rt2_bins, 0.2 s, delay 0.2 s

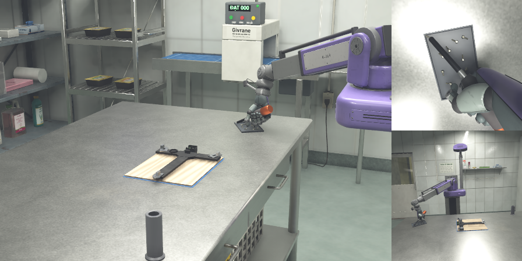R 562 -308 33, 27 82 -50, -25 -44 -86, 0, tips 36 65 102, 19 32 74, 6 29 74, -8 25 70, -21 27 70. Base. Camera -70 1789 652, 37 -89 -28, -92 -38 -1

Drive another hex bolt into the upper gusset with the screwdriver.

0 131 128 131 142 121 119 255 128 128 128 128 127 128 128 128 128 128 128 128 128 127 128 128 128 128
